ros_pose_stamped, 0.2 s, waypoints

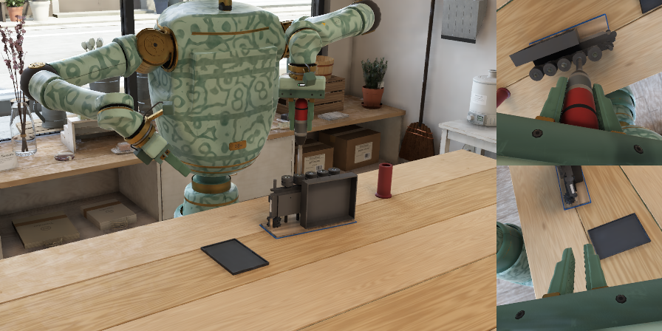R 431 -330 197, 13 69 -71, 98 -18 0, 14. L 463 -16 263, 1 1 -100, -65 -76 -1, 31. Base. Camera 1655 -979 680, -78 53 -32, 56 83 1
right_pose: {position: {x: 0.4314, y: -0.3302, z: 0.1967}, orientation: {x: -0.709, y: -0.594, z: -0.292, w: 0.243}}
right_gripper: {position: 0.0138}
left_pose: {position: {x: 0.4630, y: -0.0158, z: 0.2627}, orientation: {x: -0.938, y: 0.346, z: -0.002, w: 0.005}}
left_gripper: {position: 0.0313}
base: {forward: 0.0000, left: 0.0000, turn_left: 0.000}

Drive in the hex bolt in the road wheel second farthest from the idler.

right_pose: {position: {x: 0.4323, y: -0.3297, z: 0.1971}, orientation: {x: -0.707, y: -0.595, z: -0.296, w: 0.242}}
left_pose: {position: {x: 0.4633, y: -0.0157, z: 0.2558}, orientation: {x: -0.939, y: 0.345, z: 0.002, w: 0.004}}
left_gripper: {position: 0.0002}
base: {forward: -0.0002, left: 0.0000, turn_left: 0.001}
